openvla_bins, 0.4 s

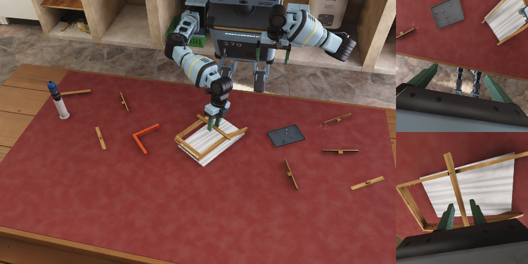R 68 -25 1591, -14 77 62, 71 -36 60, 36. L 319 -312 1555, 4 66 75, -97 -14 18, 110. Base. Camera 1241, -3 -67 -74

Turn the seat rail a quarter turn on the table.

128 132 131 128 128 128 84 128 128 128 128 128 128 255 128 128 128
